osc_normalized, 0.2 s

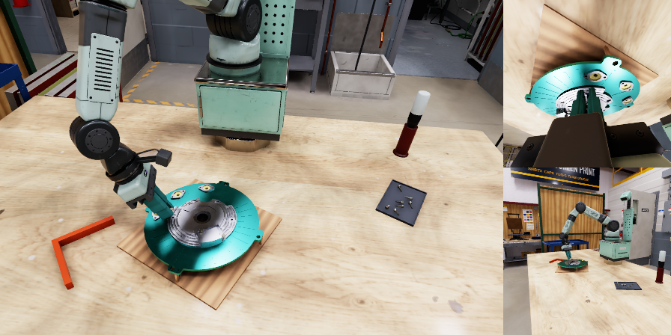R 440 -121 76, -10 43 -90, -97 -25 -1, 8. Camera 916 107 600, -78 -6 -62, -11 99 3

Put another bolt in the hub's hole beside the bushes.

[0.000, 0.003, -0.016, 0.000, 0.000, 0.000, 1.00]
